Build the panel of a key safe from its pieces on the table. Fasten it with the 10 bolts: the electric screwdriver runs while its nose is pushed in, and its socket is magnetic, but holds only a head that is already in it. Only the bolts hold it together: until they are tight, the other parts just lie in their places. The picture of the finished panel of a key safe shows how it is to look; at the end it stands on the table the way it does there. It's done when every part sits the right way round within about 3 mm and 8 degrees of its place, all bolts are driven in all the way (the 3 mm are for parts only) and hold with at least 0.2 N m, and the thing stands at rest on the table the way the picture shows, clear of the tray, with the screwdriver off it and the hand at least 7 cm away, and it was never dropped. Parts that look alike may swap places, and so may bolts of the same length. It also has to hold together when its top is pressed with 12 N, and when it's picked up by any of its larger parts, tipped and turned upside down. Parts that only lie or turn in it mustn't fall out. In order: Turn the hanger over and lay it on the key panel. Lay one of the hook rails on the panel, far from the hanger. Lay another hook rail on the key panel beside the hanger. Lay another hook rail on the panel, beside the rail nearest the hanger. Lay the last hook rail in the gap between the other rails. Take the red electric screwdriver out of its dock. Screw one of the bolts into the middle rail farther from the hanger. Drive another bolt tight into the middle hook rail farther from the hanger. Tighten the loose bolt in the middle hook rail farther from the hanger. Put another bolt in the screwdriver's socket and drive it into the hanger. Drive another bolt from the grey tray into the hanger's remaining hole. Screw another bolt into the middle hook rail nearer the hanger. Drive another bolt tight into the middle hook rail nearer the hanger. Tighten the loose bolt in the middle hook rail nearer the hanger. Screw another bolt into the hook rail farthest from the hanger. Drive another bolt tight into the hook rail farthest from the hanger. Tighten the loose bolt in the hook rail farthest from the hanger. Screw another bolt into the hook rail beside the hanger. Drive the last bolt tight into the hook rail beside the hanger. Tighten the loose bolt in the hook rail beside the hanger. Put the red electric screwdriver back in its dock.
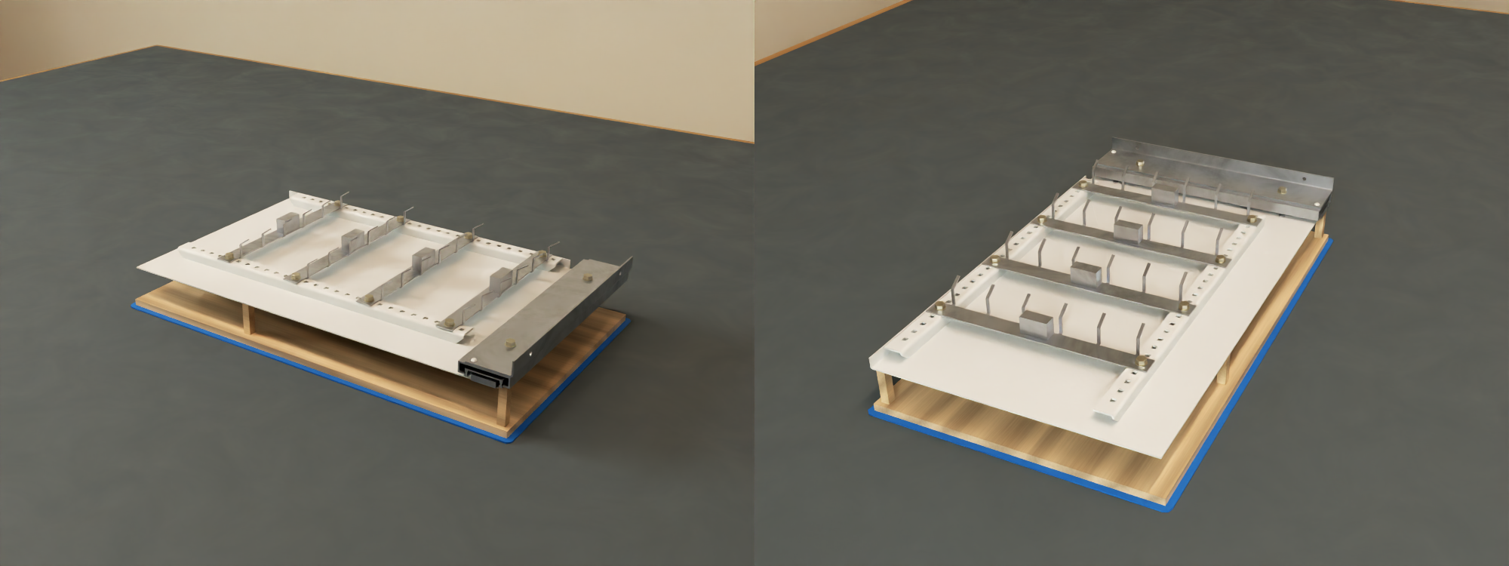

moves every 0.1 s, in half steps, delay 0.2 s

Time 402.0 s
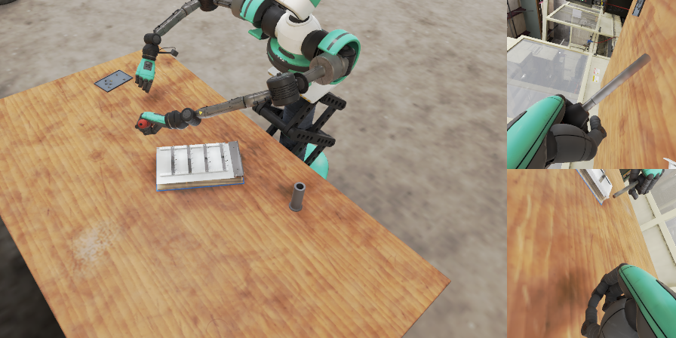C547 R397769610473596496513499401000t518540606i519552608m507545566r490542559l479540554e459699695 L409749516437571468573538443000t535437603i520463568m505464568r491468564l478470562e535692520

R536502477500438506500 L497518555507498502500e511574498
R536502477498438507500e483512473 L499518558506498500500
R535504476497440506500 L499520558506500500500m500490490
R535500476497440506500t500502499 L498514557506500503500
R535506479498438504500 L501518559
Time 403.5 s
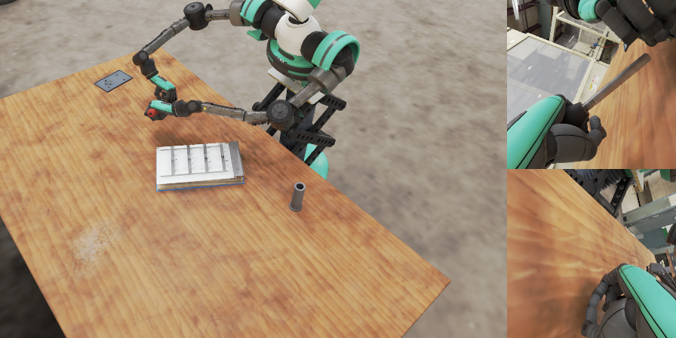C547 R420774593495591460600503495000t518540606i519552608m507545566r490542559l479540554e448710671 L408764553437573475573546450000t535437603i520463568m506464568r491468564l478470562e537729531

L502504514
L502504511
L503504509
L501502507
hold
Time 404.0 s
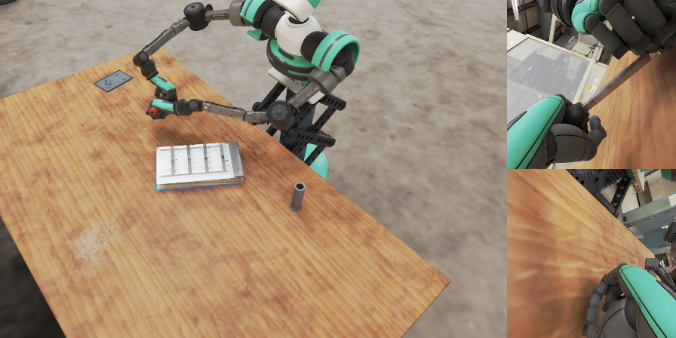C547 R420775592495591460600503495000t517540606i519552608m507545566r490542559l479540554e448710671 L408765557436573475573546450000t535437603i520463568m506464568r491468564l478470562e538732534

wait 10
Lr499490491
Rt500504498i501495497l500501499 L501500501
Rt500505498m500500498r500501498 L506506503
Rl500501498 L505508506m499490491
Rm500500497r500501498 L504506507
Rr499501498 L503502509e498498504
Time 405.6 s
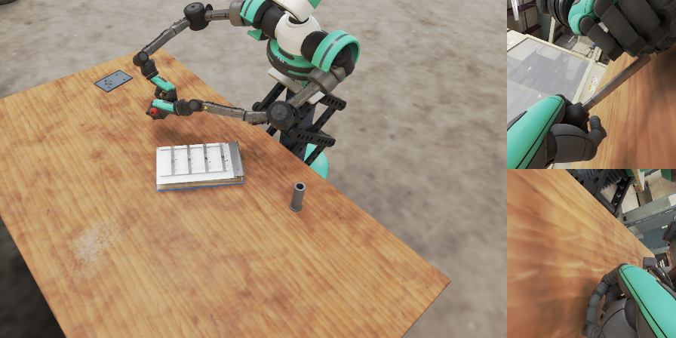C547 R420775593495591460600503495000t518540606i519552608m507545566r490542559l479541553e448710671 L408766557436573475573546450000t535436603i520463568m506464568r491468564l478470562e538733535

Rl500500499 L503502509
L501502510e497494500
L501506510
L500504508e496494501
L500504508
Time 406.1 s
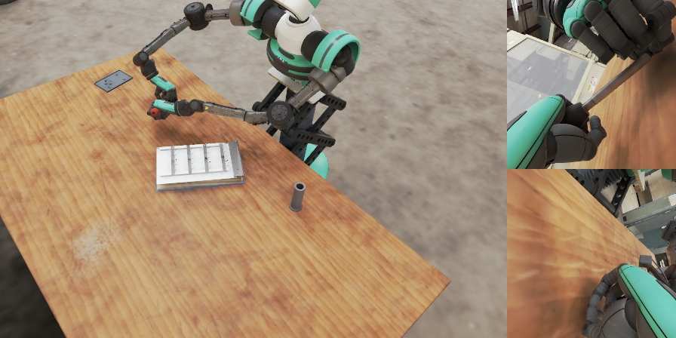C547 R420775593495592460600503495000t518540606i519552608m507545563r489543556l478541551e448710671 L409768559437573475573546450000t535437603i520463568m505464568r491468564l478470562e538733536

L501502510e497496503
L502506511
R500496497497496503500 L502504511e499500501
R500496497487490507500
R500494497478488509500 Li501492487
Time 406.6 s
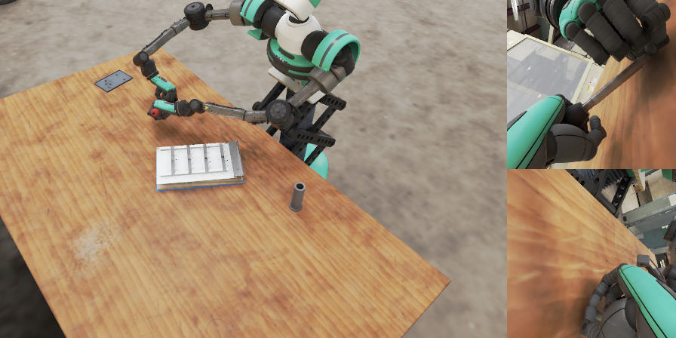C547 R420775593495592460600503495000t519540607i519552608m507545563r489543556l478541551e448710671 L409770560437573475573547450000t535437603i520463568m505464568r491468564l478470562e537732536

R500494497474490508500
R500496497479498501500i501494497 Lm500489491
R500496494486512491500t497505497 Lr498491490
R500496494493518487500 L501500504
R500496494497514491500 L501498504e499496499
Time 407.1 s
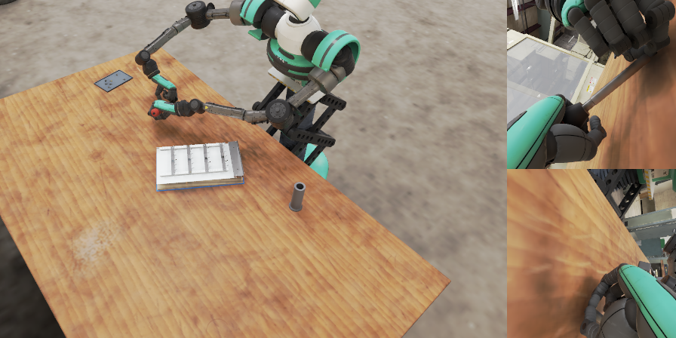C547 R420775593494585447600507500000t519540607i519552608m507545563r489543556l478541551e450710675 L409770561437573475573547451000t535437603i520463568m505464568r491468564l478470562e537732536

L501494501
L501492499
L503492497
R500496497 L503492497
L503492497
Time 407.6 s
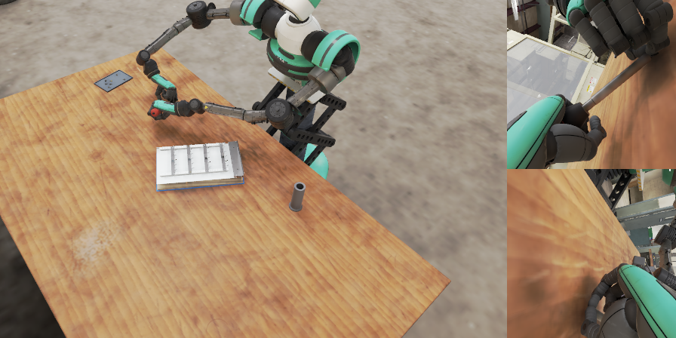C547 R420775593494583445600501492000t518540607i519552608m507545563r489543556l478541551e450711676 L409769560437573475573547450000t535437603i520463568m505464568r490468564l478470562e537731535

Ri501493495 Lm500490490r499490491
hold
Rt500504498
hold
hold
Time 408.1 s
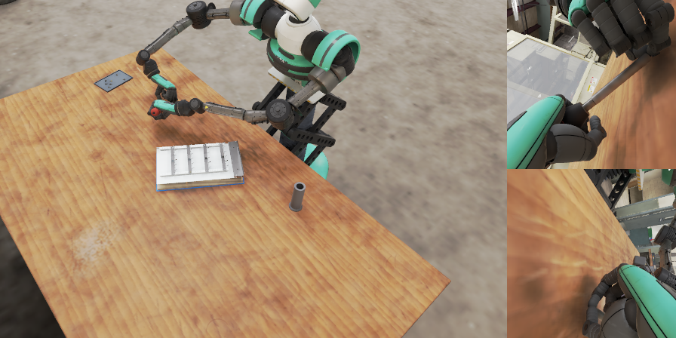C547 R420774592494583445600501491000t517540606i519553608m507545563r489543556l478541551e450711676 L409768560436573475573546450000t535437603i520463568m506464568r491468564l478470562e537731534

Rt499502499i501495497 L503496500r499490490
Rt500502499m500500501r500500501l500500501 L501496499i500491488
Rt500501499i501496497m500500502r500499502l501500502 L502494496
Ri501497498m500500503r500499503l501499502 L500492494
Rt501501500m500499504r500499503l501499502 L502490490m500489491
Rm500499504l500499502 L500492489
Ri500499500r500499502l500499502 L500492489
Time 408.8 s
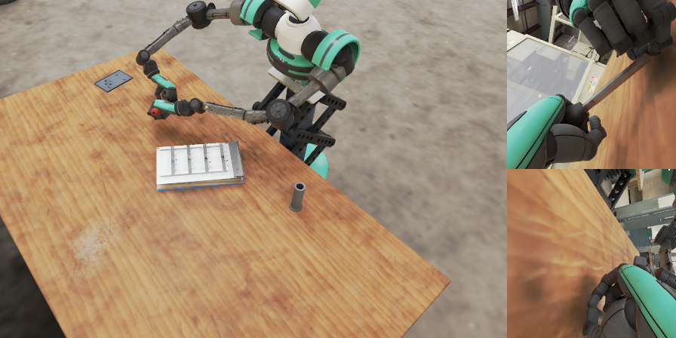C547 R420774592494583445600501491000t516540606i519552608m507544565r490542558l478541553e450711676 L409768559436573474573546450000t535436603i520463568m506464568r491468564l478470562e537730534

Rm500500502r500499502l500499502 L500492492
Rm500500502 L500494494
Rr500500502l501500501
Rl501500501
hold
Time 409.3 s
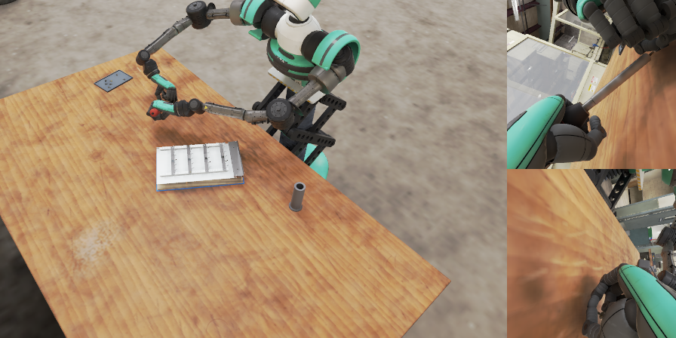C547 R420774592494583445600501491000t517540606i520551608m507543569r490541561l478539556e450711676 L409766556436573475573546450000t535436603i520463568m506464568r491468564l478470562e537729532

Rm500500501l500500501
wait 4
Li501492488
hold
Lr499490491
hold
hold
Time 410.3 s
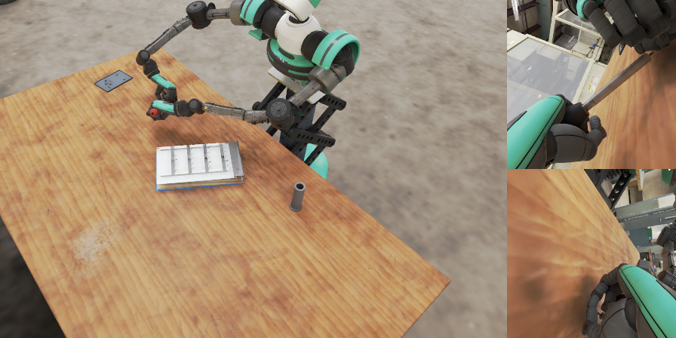C547 R420774592494583445600501491000t517540606i520551608m507543571r490541563l479539557e450711676 L409767556436573475573546450000t535436603i520463568m506464568r491468564l478470562e537728532

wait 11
Lm499490491
hold
hold
hold
hold
hold
Lr499490490
hold
hold
hold
hold
hold
hold
hold
Lm500490491
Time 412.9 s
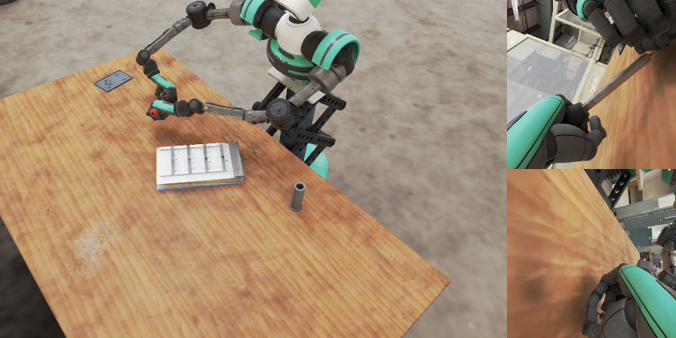C547 R420774592494583445600501491000t517540606i520551608m507543571r490541563l479539557e450711676 L409767556436573475573546450000t535436603i520463568m505464568r491468564l478470562e537728532

hold
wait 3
R501498501 L501496499
R501494504t500499500i499502500m500500501r500499501l500500501 L503492492
R498488510500504500500t500496500i499506500m499500502r500500502l500500502 L509484483502502496500
R485482516504516499500t500495500i499508500 L533474474503508489500
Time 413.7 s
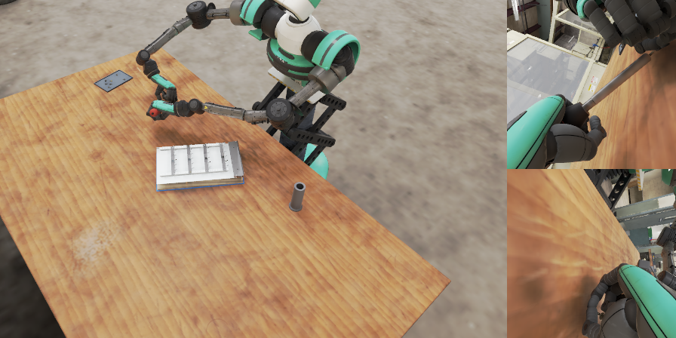C547 R420774592494583445600501491000t517540606i520551608m507543571r490541563l479539557e450711676 L409766556436573475573546450000t535436603i520463568m505464568r491468564l478470562e537728532

R471482522509528497500m500500502r500500502 L558466468502514482500e523410413
R458486523510538496500m500500502l500500501 L582464467504518475500
R457490521510540496500 L590466471504518472500r498491490e530352423
R460492518507538496500 L579470476504516472500
R466492513507532496500 L563474482502514476500l501491486
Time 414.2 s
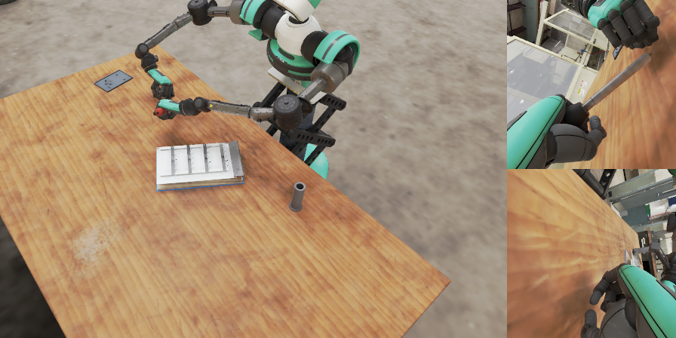C547 R413771597486586452596500471000t517536606i518559608m506543574r490541565l478539559e451709680 L421760550444581482573538443000t535436603i520463568m505464568r491468564l478470562e541714517

R468496513507528496500 L556480489502514479500
R469494510506528497500 L553480486501512480500
R470496509504528496500 L552476476498508483500m500490491
R471496510504526496500 L553474469496508484500r499490491e492380568
R471496510506528495500 L559478475496510481500e515432530
